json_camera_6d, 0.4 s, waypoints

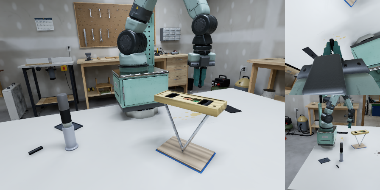R 238 -52 677, 3 93 37, -100 4 -1, 12. Camera 370, -4 -95 -30
{"arm": {"position": [0.238, -0.052, 0.677], "rotation": [0.020, 0.370, -0.929, -0.999, 0.040, -0.006], "gripper": 0.012}}

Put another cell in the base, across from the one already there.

{"arm": {"position": [0.153, -0.061, 0.590], "rotation": [-0.395, 0.384, -0.835, -0.916, -0.089, 0.392], "gripper": 0.000}}
